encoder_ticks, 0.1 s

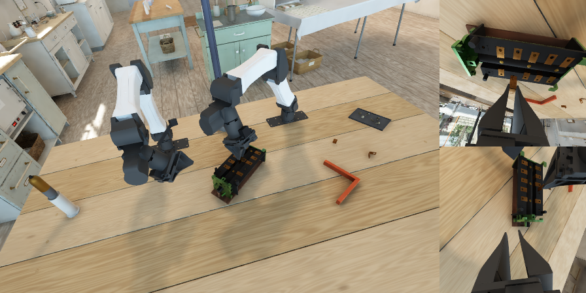R joints -3 8 99 75 55 29, 327 -201 153, 0 57 -82, 55 69 48, 22. L joints 56 34 60 85 118 89, 330 -25 124, 40 25 -88, -55 83 -2, 13. Camera 820 -148 682, -70 9 -70, 23 97 -11
2010,2134,3177,2904,2678,2382,22,2683,2432,2728,3016,3389,3062,13

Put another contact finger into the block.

2010,2134,3177,2904,2678,2382,22,2674,2458,2709,3037,3388,3100,12
